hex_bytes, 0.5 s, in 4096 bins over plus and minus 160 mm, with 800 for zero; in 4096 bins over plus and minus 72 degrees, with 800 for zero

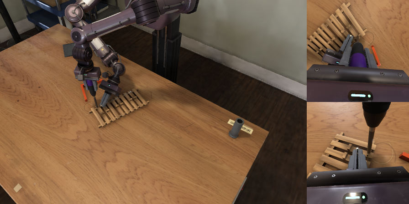R -263 921 800, -41 57 -71, -86 1 50, 2. L -297 795 799, 0 100 0, -99 0 12, 31. Base. Camera 964, 1 75 66, 100 -1 0

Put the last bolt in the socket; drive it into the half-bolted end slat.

8207E59118038017F3FFF800800800800800800FFF800800800
